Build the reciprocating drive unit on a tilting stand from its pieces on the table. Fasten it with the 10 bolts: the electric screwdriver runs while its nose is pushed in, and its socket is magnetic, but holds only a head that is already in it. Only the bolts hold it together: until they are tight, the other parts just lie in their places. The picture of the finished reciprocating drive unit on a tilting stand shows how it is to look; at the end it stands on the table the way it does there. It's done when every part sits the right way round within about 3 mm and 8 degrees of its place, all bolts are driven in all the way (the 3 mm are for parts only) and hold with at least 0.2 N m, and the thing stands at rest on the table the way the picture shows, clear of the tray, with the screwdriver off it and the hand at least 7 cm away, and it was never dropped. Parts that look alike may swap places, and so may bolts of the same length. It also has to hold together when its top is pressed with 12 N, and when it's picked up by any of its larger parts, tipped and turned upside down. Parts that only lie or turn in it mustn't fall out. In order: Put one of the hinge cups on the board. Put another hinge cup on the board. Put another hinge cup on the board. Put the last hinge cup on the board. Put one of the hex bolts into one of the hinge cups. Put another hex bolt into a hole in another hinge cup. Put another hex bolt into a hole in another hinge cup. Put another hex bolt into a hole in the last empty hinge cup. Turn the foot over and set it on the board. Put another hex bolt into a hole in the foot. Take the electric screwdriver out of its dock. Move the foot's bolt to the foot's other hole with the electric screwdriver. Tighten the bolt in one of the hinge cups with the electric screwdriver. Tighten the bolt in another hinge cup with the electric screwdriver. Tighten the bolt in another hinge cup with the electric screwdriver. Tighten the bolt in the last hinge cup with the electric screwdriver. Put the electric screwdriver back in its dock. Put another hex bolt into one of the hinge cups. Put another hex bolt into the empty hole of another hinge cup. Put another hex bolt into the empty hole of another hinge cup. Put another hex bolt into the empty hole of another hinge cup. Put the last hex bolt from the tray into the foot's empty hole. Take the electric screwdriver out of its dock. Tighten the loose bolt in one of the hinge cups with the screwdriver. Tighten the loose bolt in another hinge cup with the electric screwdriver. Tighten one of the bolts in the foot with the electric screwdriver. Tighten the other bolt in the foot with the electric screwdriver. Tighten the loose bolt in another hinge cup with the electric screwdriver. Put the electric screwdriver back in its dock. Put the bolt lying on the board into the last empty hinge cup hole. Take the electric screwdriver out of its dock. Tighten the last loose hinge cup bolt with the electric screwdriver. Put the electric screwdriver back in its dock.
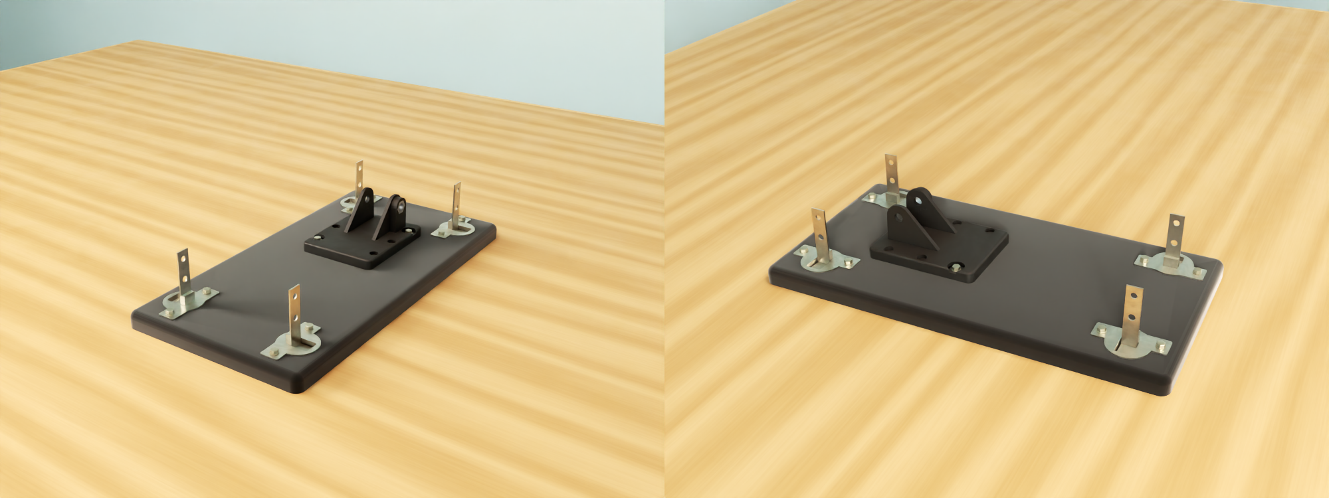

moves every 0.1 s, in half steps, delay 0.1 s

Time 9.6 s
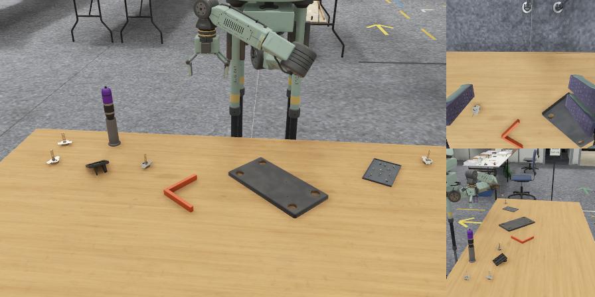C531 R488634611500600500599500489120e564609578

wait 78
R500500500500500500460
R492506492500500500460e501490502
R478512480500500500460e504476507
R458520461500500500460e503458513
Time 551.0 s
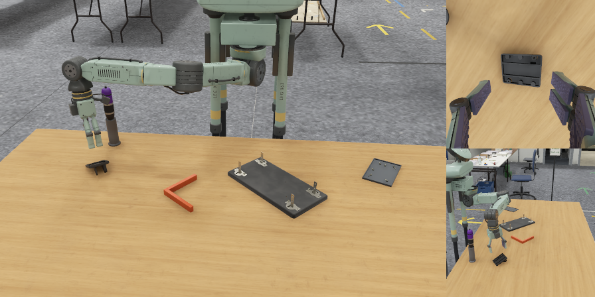C531 R389672557509599486563484424084e473613552

R498518501486434505500e488496507
R500518502486434507500
R500516502485434509500
R500520502485436509500e491502510
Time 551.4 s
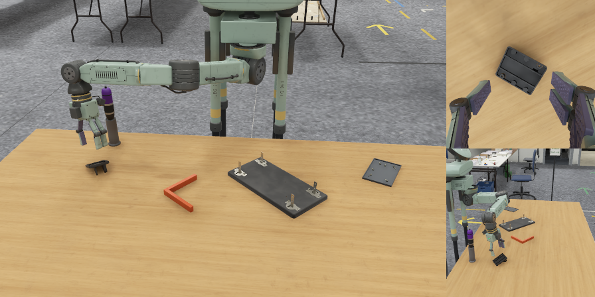C531 R389675558511598481588482457084e471612553

R497518503485434509500
R497516503485434511500
R500514502485436511500e490498508
R501518502483436512500
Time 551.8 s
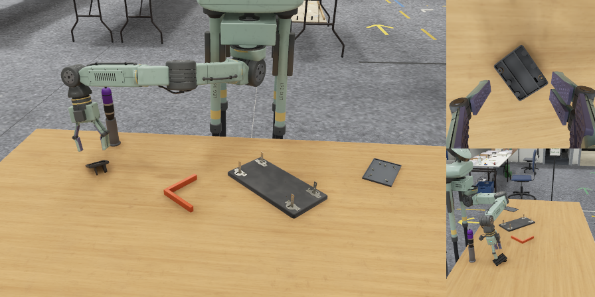C531 R389678558514596477599486503084e469613556

R500518502483436512500
R500516502485444513500
R500514500485450511500e492498508
R500508500490468508500
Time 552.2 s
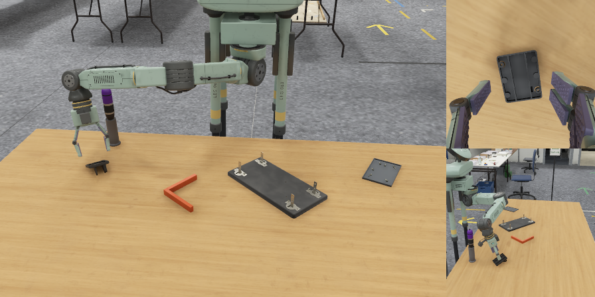C531 R389682558516594472589498546084e466613557

R500502502495484503500
R500502500
R500500500500498500500
hold
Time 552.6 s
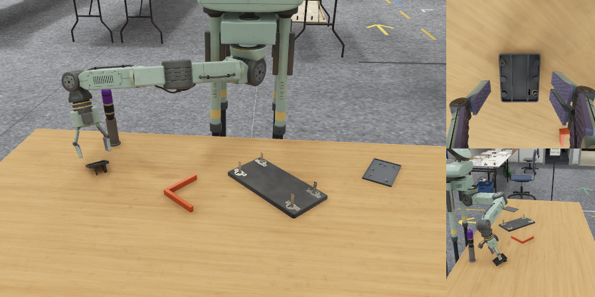C531 R388682558517594471587500550084e466613558

hold
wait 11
R500504498
R503512497
R504522493
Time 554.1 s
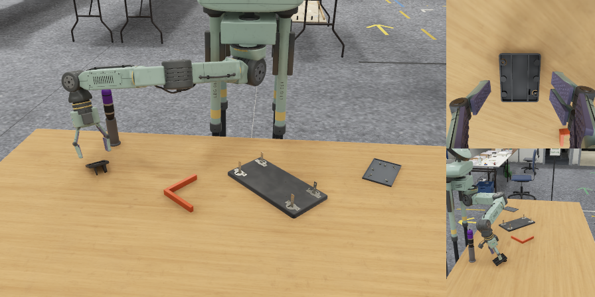C531 R389684558517594471586500550084e466614557

R503532488
R503534486
R505532489
R504520493
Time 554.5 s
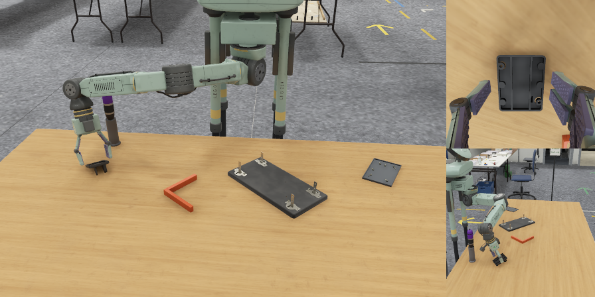C531 R389689556517594472586500550084e466617556

R503512497
hold
hold
hold
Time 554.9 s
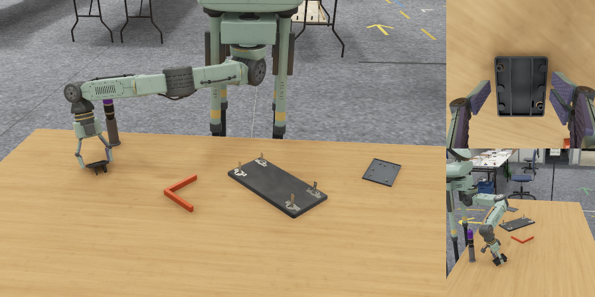C531 R390691555517594471586500550084e467618556

R500500500498500500472
hold
hold
hold
hold
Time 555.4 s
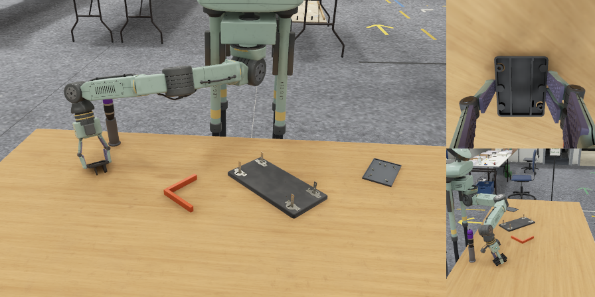C531 R390691555517594471587500550068e467618556

hold
hold
hold
hold
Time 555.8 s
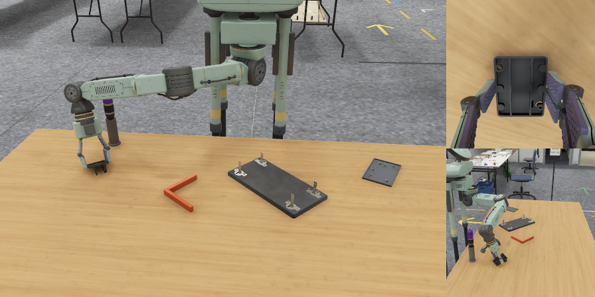C531 R390691555517594471587500550068e467618556

hold
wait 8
R500498500
R500490500
R500478500e504484501
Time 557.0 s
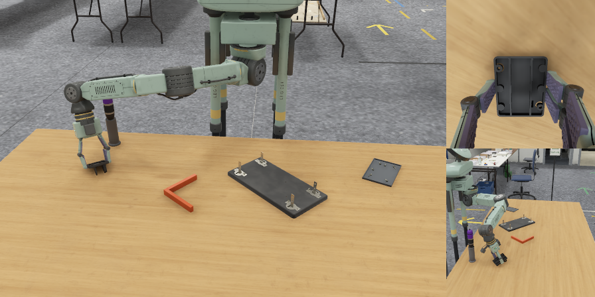C531 R390690555517594471587500550068e467618556

R500466500
R500460500
R498468500
R498478500
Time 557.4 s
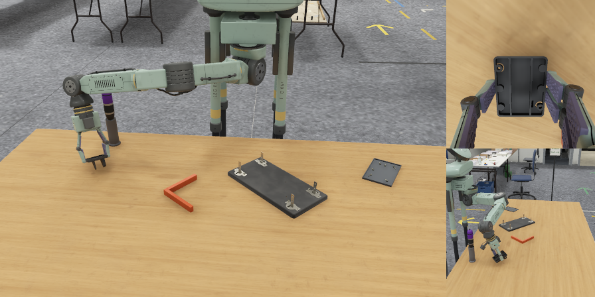C531 R390683555517594471587500550068e467614556

hold
R500496500
hold
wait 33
R500500498505500503500
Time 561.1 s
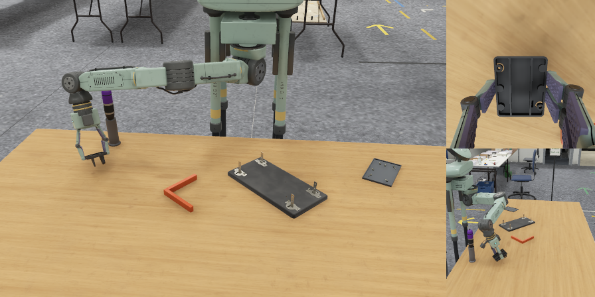C531 R390682555517594471587500550068e467614556

R505500497513502505500
R511500490524502510500e540504471
R518500486535502515500
R522498479545502519500
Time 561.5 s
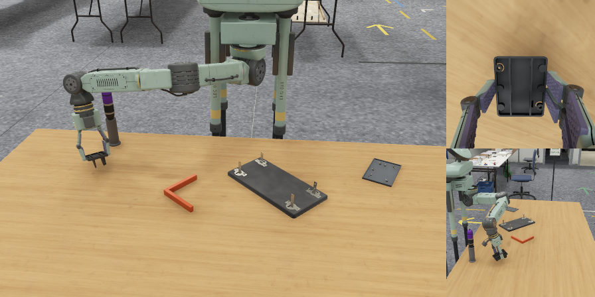C531 R392682554511598485587498549068e474615551

R524496479548502522500
R524496479550502523500
R522494479548502522500e569546461
R520494476548502522500
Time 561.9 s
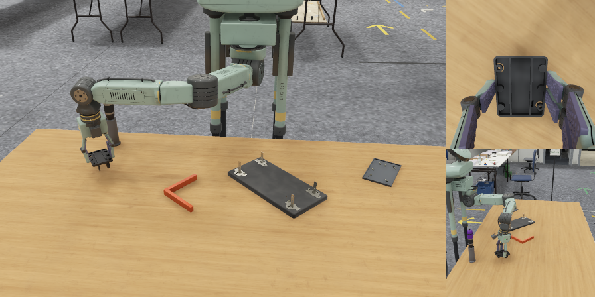C531 R396681549495598519589495546068e489624541

R520494476548502524500
R520496478548502524500
R520496476546502524500
R522496477548502524500
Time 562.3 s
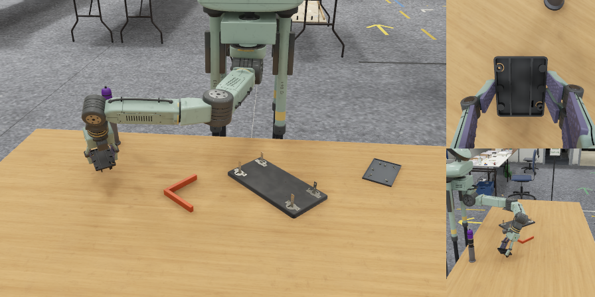C531 R401680544479582554590495543068e499636537

R522498477548502524500e525560498
R524498479547502526500
R522496477547502526500
R522492477547502526500
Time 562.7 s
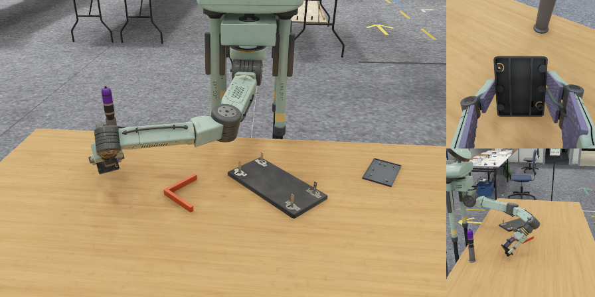C531 R405679540468558575591497541068e503649537

R522494477547500526500
R517500480542500523500
R514506483533500518500
R511516490524500512500
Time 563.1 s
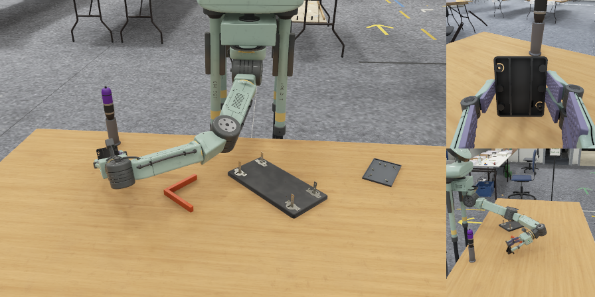C531 R409679535461528588592500540068e501659540

R507526496e485512511
R502532500504500501500
R500532502
R500528502
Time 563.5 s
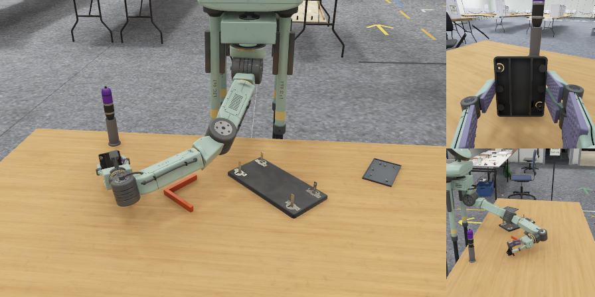C531 R410685534461522589591500540068e498661542

hold
hold
hold
hold
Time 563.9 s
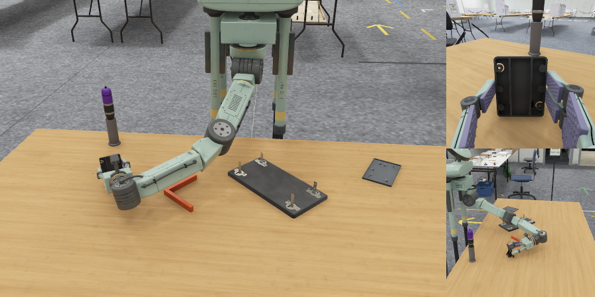C531 R410686534461522589592500540068e498662542

hold
R500500500
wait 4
R500504500
R500506500
R500508500
R502506500500502502500
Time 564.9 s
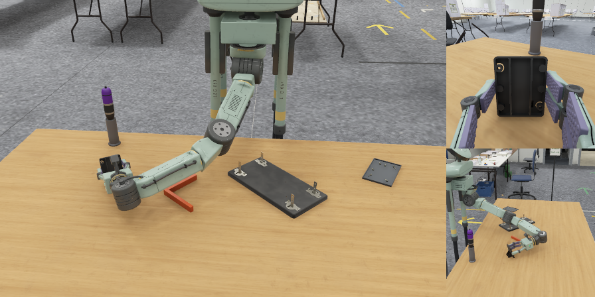C531 R410687534461522589592500540068e498662543

R502506499
R500500500500500500500
hold
hold
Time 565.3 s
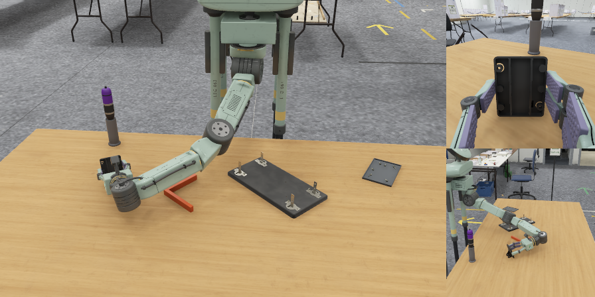C531 R410687534461522589592500540068e497662543

hold
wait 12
R500500498500500500516
hold
hold
